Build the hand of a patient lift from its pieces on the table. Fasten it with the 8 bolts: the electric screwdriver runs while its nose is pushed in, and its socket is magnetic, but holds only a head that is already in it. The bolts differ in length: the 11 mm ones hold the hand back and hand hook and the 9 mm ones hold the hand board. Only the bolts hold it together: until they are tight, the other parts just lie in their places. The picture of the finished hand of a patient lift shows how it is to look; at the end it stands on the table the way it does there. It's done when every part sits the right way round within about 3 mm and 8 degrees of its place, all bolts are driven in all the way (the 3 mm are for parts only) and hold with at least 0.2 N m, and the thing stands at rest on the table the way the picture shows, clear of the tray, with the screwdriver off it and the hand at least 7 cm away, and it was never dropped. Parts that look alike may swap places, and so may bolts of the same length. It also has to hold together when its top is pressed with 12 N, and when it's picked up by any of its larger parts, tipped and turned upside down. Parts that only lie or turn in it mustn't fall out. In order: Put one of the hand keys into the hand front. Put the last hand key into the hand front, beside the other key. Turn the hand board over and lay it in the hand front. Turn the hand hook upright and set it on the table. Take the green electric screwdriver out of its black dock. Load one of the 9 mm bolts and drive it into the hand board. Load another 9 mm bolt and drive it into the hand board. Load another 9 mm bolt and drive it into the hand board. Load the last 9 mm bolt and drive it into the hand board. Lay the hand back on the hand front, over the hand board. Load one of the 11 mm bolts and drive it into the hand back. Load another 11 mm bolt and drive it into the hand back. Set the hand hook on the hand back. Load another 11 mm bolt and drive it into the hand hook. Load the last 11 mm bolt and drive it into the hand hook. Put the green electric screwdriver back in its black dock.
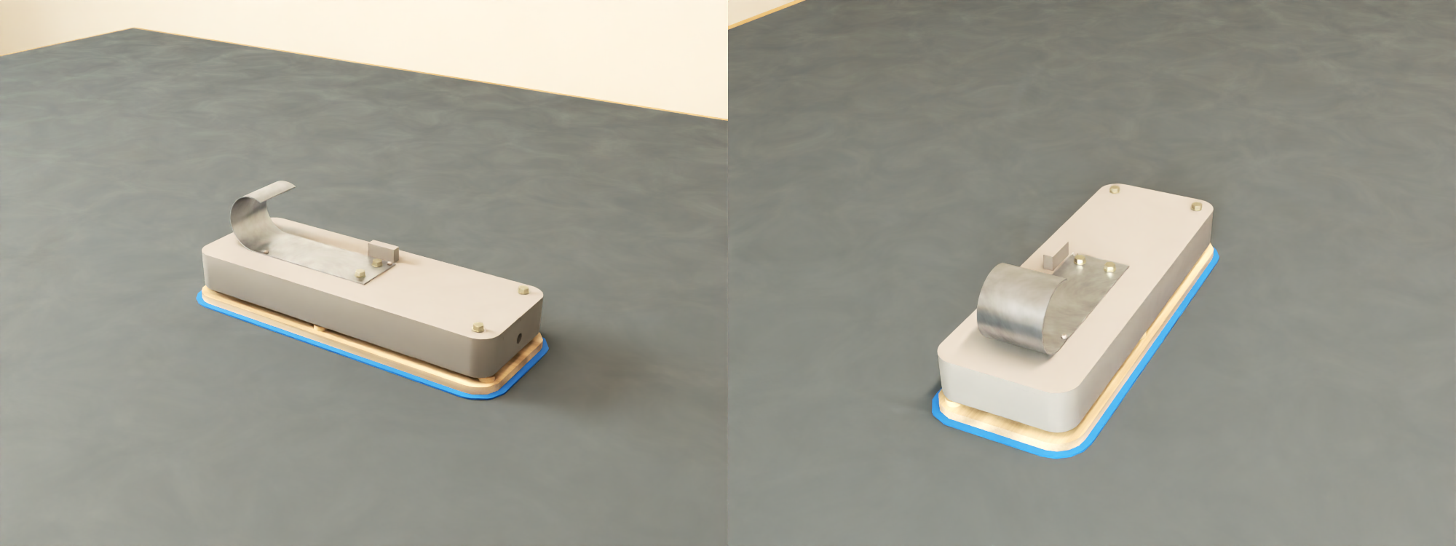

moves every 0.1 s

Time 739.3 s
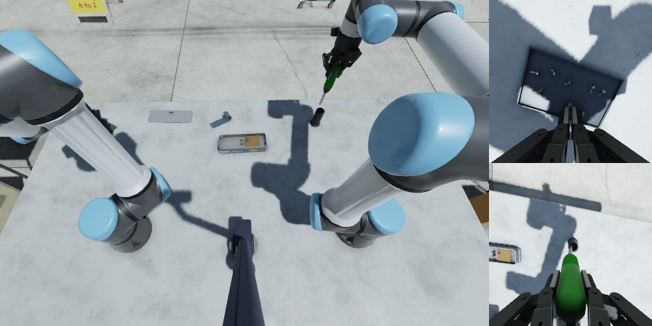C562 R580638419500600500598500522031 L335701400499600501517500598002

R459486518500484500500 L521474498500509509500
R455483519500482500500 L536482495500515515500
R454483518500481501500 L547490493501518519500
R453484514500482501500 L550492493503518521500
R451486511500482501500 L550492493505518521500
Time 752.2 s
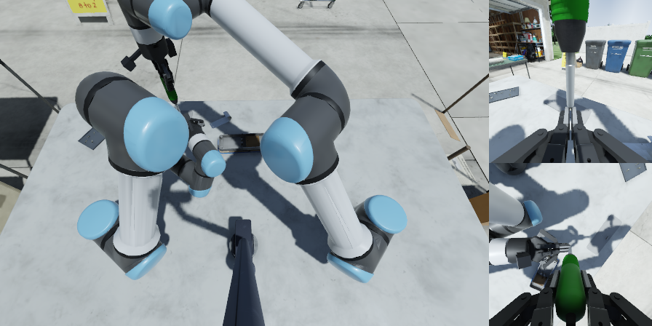C562 R436627393500600500446500584031 L438669390448524582585501553002

R499499501
R499498499
hold
hold
hold
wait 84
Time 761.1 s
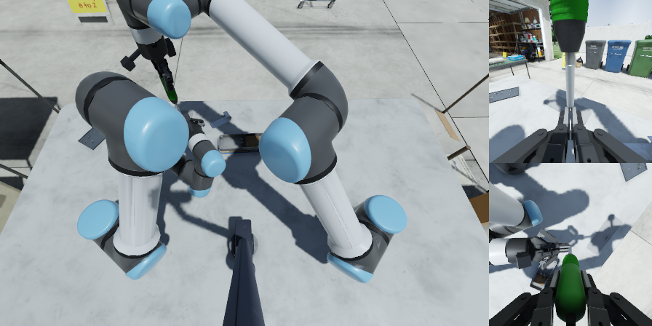C562 R436627393500600500446500584031 L438669390448524582585501553002

L500501500500500500514
hold
L500500500500500500489
hold
L502499498
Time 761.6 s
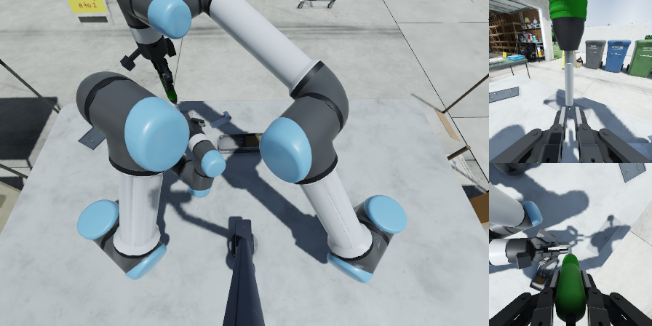C562 R436627393500600500446500584031 L438669390448524582585501553006

L506497491
R500498500 L510495485501500497500
R500495500 L516495484502499488500
R501493500 L519498487504499479500
R501491500 L519503492505498472500
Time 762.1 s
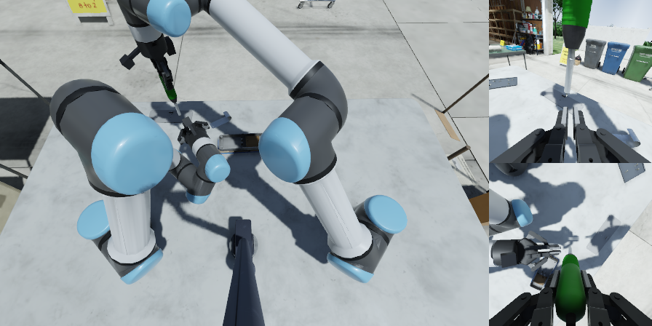C562 R436626393500600500446500584031 L444668384451527583584489554007

R503490501500501499500 L518506498504496466500
R508491503500504499500 L517507502503495464500
R516494507500508499500 L516507503503494464500
R530497510500514500500 L516507502502492465500
R541501511500519500500 L516508502500490465500
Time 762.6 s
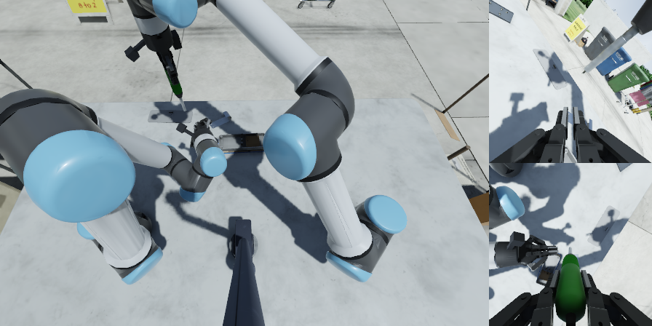C562 R442622395501600500454500589031 L453671384466547581554439558007

R549505508500522500500 L517508502499489465500
R552511504500523500500 L517507502498488466500
R552514501500523500500 L517507501497487466500
R551517498500523499500 L517507501496486467500
R550518495500523499500 L518506501495485468500
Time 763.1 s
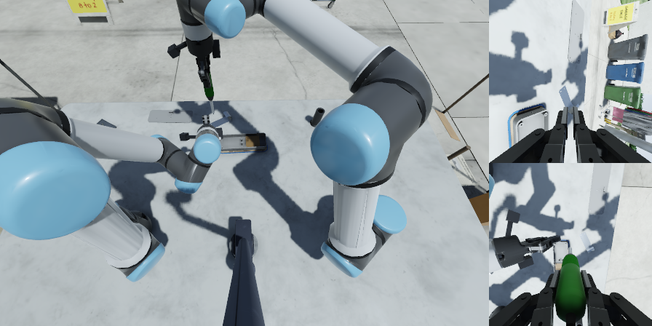C562 R471629398501600499499501600031 L463676385486567573487425565007

R550519492500523499500 L517506501493483468500
R548520490500522499500 L517506502492482469500
R547521486500522499500 L517505502492482470500
R544522482500523499500 L516506502491482471500
R541523479500523499500 L516506502489480471500
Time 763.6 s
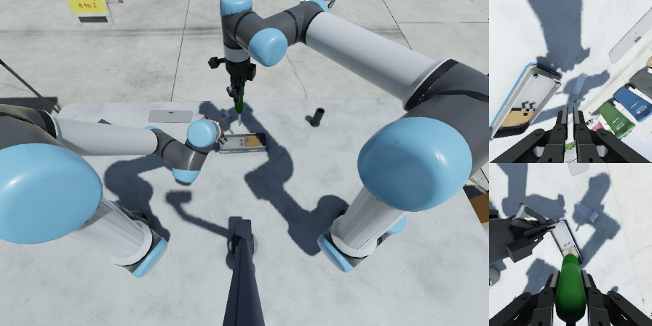C562 R497641391500600499541501591031 L473679386505579561430459559007

R538522479500522499500 L515507502488480472500
R536522480500521500500 L515507502487479473500
R530522483500517500500 L515507501486479475500
R522521487500512499500 L515506501485478475500
R512518492500506499500 L515506501484478476500
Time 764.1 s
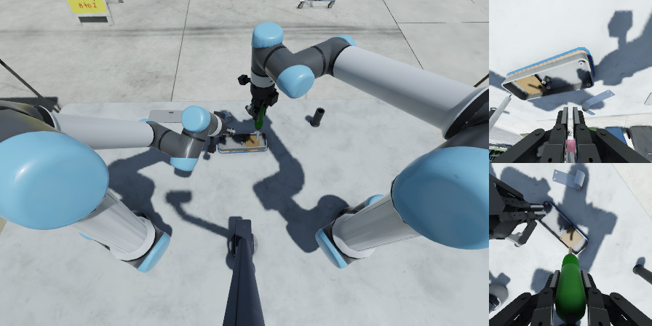C562 R514654382500600499570500572031 L481683386524585546405512527007

R505514496 L515506502483478477500
R501508499 L515506502482478478500
L515505502481478478500
R500499500500501500500 L514505501480478479500
L514506502479478480500
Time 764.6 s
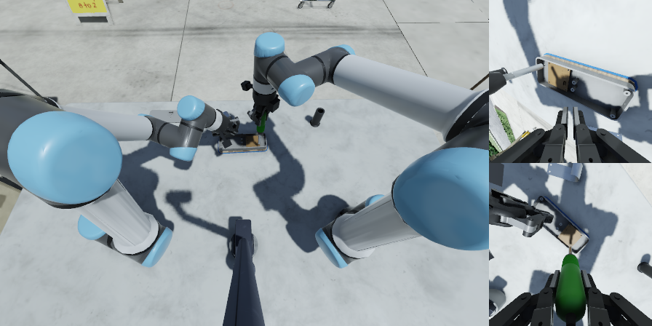C562 R515658381501600499571500570031 L489685387543585530417551476007

L514506502479479481500
L515506502478479482500
L516505502476479483500
L516505502476479484500
L515506502475480484500
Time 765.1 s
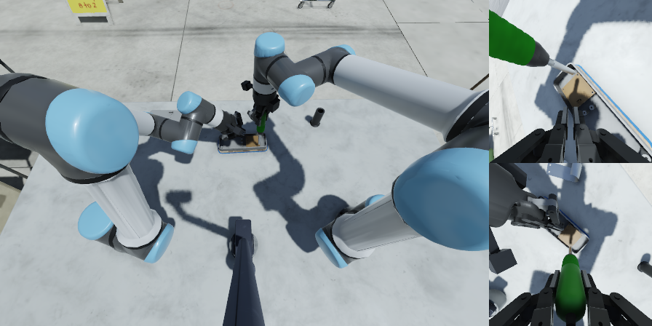C562 R515658381501600499571500570031 L498688388561578516455550426007

L514506503474480485500
L513507503473481486500
L513509501474482487500
L512513501476484488500
L510516501481488490500
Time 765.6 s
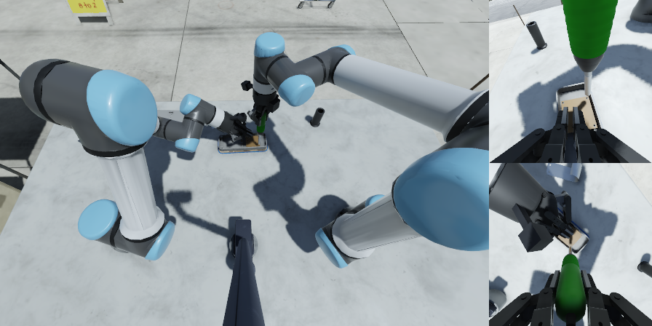C562 R515658381501600499571500570031 L505693389575566504495512401007

L506517500489493494500
L503515499494497497500
L501508499
hold
hold
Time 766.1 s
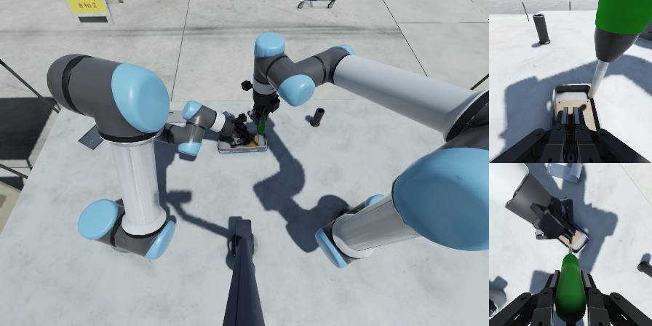C562 R515658381500600499571500570031 L507698389579562501501501400007

hold
hold
hold
hold
hold
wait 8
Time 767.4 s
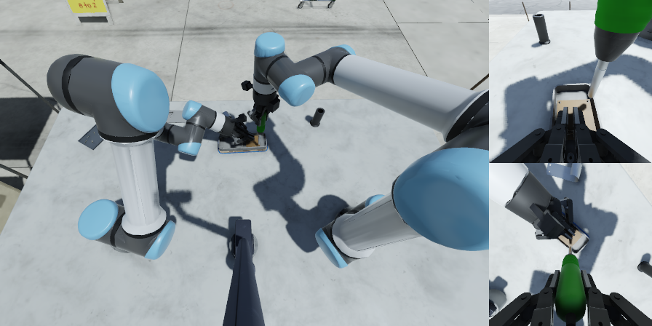C562 R515658381500600499571500570031 L507698389579562501501501400007

hold
hold
hold
hold
hold
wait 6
